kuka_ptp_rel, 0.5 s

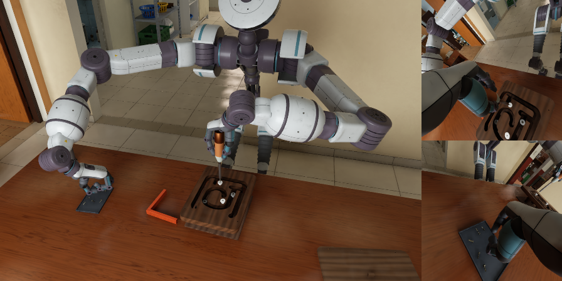R joints 125 57 -122 70 -45 85 53, 680 -484 31, 0 0 -100, -62 78 0, 1, tips 24 43 134, 27 74 135, 9 54 92. L joints 108 37 -70 112 -70 80 127, 574 -9 244, 9 -1 -100, 57 82 4, 24, tips 21 -33 153, 34 -77 154, 8 -78 154. Torso joints 394. Base. Camera 1540 242 971, -79 -23 -56, -27 96 -2

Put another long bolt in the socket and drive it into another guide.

R: GRIP(0.8)
L: PTP_REL {A1 -0.48, A2 0.08, A3 -0.26, A4 0.07, A5 -0.47, A6 -0.32, A7 -0.26}
L: GRIP(9.7)
